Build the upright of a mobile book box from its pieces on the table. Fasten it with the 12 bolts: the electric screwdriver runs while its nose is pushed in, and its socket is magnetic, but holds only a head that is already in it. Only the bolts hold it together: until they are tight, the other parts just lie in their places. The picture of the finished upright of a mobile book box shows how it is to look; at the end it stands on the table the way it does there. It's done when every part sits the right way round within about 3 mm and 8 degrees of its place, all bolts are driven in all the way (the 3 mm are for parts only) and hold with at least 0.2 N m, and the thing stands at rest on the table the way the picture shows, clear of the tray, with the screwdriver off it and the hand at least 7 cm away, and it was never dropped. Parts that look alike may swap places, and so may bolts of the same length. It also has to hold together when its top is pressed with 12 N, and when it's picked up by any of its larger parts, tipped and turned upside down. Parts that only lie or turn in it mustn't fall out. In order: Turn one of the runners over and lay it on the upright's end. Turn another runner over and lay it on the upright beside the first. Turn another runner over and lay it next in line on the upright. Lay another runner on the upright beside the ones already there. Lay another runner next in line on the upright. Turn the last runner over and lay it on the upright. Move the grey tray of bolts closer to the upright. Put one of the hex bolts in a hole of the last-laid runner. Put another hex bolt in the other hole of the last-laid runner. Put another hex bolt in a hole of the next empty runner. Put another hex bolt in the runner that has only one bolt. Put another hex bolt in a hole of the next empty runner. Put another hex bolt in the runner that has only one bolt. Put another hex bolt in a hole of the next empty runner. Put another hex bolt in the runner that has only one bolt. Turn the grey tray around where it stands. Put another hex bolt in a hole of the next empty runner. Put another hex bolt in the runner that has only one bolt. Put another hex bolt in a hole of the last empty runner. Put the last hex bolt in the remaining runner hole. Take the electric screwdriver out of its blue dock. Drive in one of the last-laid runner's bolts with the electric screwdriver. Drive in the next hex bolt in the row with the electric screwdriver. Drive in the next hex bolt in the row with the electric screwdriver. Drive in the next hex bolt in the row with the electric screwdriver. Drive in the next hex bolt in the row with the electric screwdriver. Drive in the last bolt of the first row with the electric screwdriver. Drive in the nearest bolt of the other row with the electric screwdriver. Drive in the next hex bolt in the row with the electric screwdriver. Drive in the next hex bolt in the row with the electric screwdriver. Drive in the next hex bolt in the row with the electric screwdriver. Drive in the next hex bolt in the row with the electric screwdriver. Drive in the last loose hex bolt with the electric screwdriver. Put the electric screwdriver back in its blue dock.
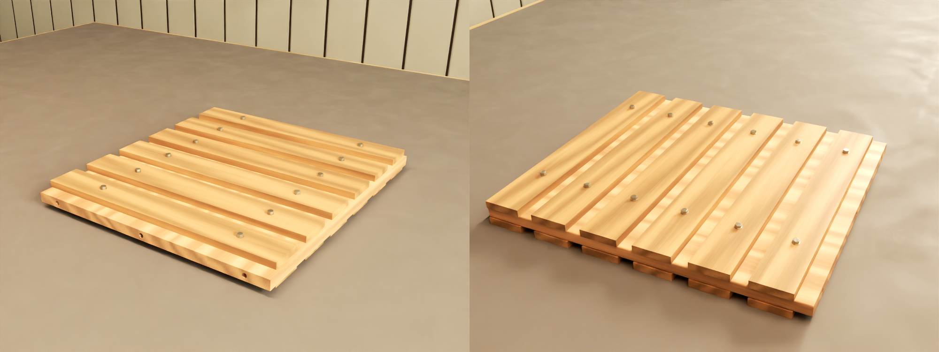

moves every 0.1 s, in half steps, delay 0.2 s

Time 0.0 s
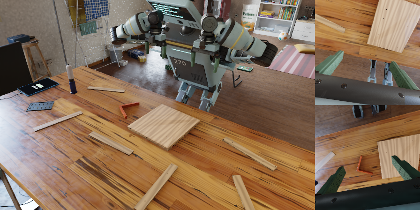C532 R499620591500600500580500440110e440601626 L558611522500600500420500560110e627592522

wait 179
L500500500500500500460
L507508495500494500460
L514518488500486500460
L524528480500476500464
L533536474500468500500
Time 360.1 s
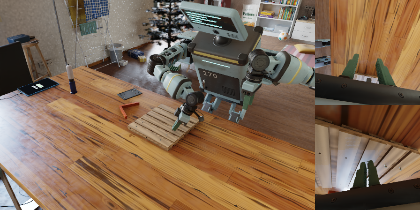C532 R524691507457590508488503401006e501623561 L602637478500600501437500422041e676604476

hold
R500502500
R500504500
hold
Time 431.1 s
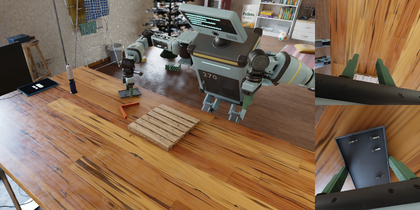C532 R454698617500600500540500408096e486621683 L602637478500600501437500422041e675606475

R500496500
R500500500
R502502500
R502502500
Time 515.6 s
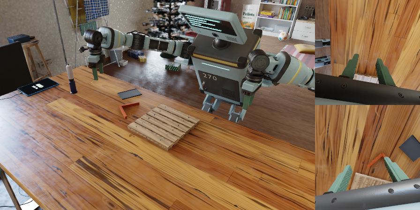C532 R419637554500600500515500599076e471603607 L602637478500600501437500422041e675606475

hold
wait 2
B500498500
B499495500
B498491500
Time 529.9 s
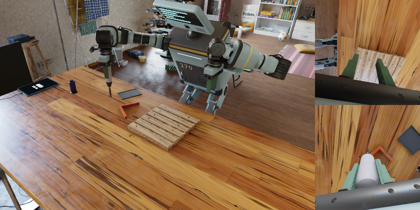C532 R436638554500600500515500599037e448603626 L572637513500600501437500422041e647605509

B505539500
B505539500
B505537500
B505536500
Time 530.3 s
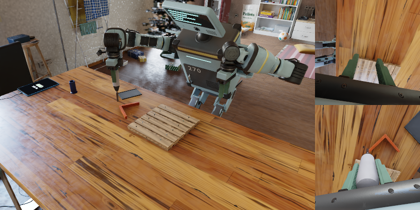C532 R449638541500600500515500599037e460603614 L584637501500600501437500422041e659605497

B505535500
B504533500
B504531500
B504529500
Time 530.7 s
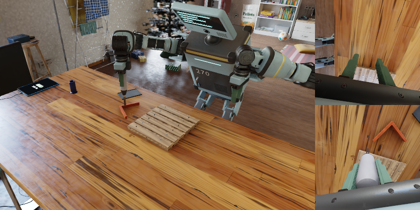C532 R460638530500600500515500599037e471603603 L596637489500600501437500422041e670605486

B504527500
B503525499
B503522499
B503520500
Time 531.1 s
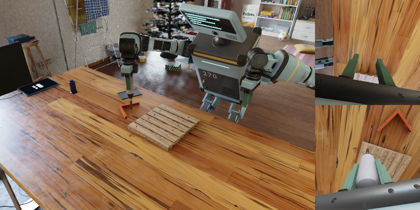C532 R469638521500600500515500599037e480603595 L605637481500600501437500422041e679605477

B502517501
B502513500
B501510500
B501507500
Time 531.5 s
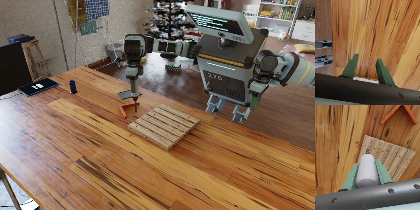C532 R475638516500600500515500599037e485603590 L611637475500600501437501422041e684605472

B501504500
hold
hold
hold
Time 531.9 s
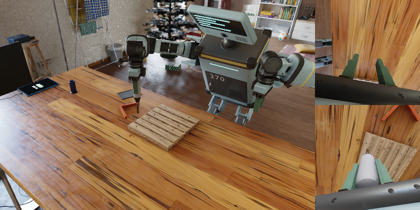C532 R477638514500600500515500599037e487603588 L612637473500600501437500422041e686605471

hold
hold
hold
hold
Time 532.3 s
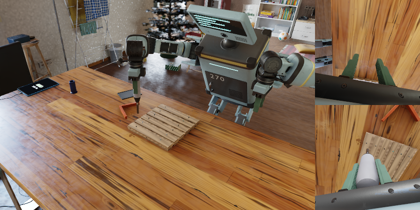C532 R477638514500600500515500599037e487603588 L612637473500600501437500422041e686605471

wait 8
R498508500
R496528499
R492548500
R490562500
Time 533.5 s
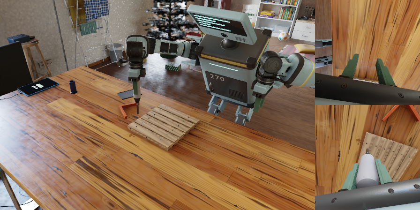C532 R476641514500600500515500599037e486604588 L612637473500600501437500422041e686605471

R490560500
R492548499
R496534499
R498522500
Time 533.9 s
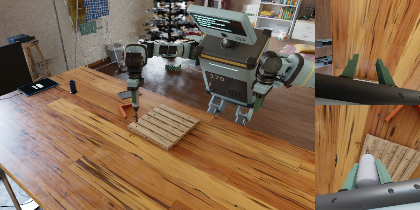C532 R474654514500600500515500599037e484611589 L612637473500600501437500422041e686605471

R500512502
hold
R500498500
hold
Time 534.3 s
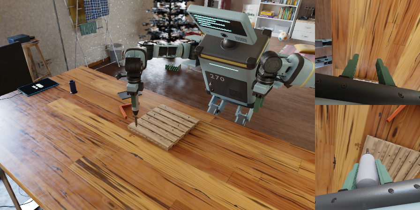C532 R474658514500600500515500599037e484612590 L612637473500600501437500422041e686605471

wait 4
R502498500
R502502502
R502504502
R502504502
R502504500
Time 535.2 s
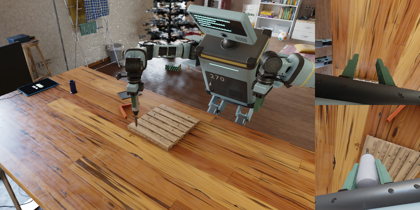C532 R474658514500600500515500599037e484613590 L612637473500600501437500422041e686605471

R500504500
R500504500
R500498500
hold
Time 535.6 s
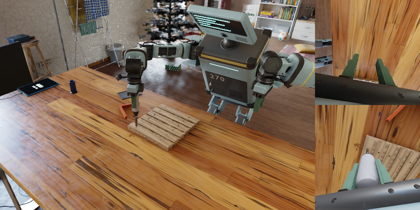C532 R474659514500600500515500599037e484613590 L612637473500600501437500422041e686605471

hold
hold
hold
hold
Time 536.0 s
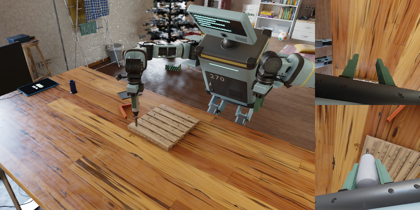C532 R474659514500600500515500599037e484613590 L612637473500600501437500422041e686605471

R500500500
R500506500
R500508500
R500510500
R500512500
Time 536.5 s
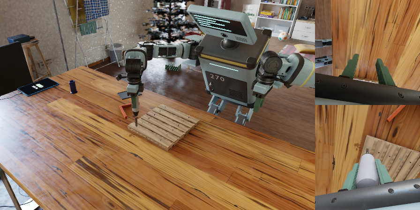C532 R474659514500600500515500599037e484613590 L612637473500600501437500422041e686605471

R500512500
hold
R500512502
R501514504504500499500
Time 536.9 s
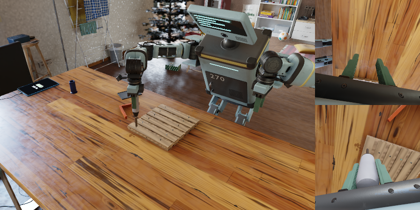C532 R474660514500600499515501599037e483614591 L612637473500600501437500422041e686605471

hold
hold
R500514498
hold
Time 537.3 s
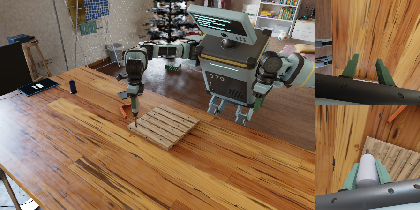C532 R474660514499600500515500599037e484614590 L612637473500600501437500422041e686605471

hold
hold
hold
R498514502
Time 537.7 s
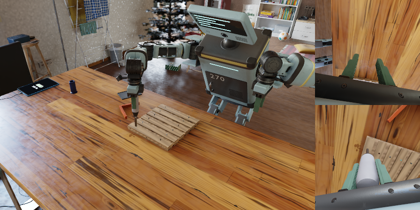C532 R474660514500600500515500599037e484614590 L612637473500600501437500422041e686605471

hold
R504516503
hold
R498514500
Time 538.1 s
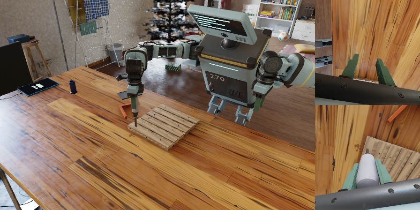C532 R474660514499600500515500599037e484614590 L612637473500600501437500422041e686605471

hold
R499516506
hold
hold
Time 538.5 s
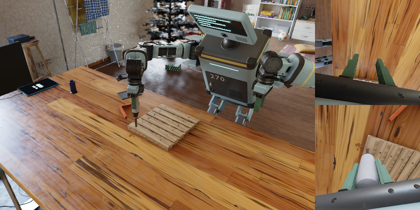C532 R474660514499600499515501599037e483614590 L612637473500600501437500422041e686605471

hold
R496514501
hold
hold
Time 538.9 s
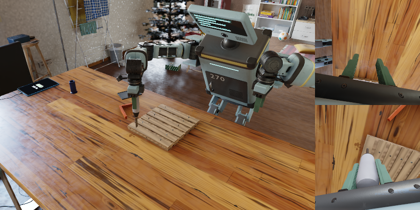C532 R474660513499600498515502599037e483614590 L612637473500600501437500422041e686605471

R506516501
hold
R498514500
hold
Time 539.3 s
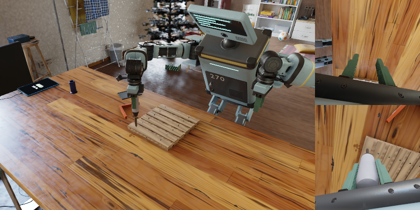C532 R474660514500600500515500599037e484614590 L612637473500600501437500422041e686605471

R499516506
hold
hold
hold
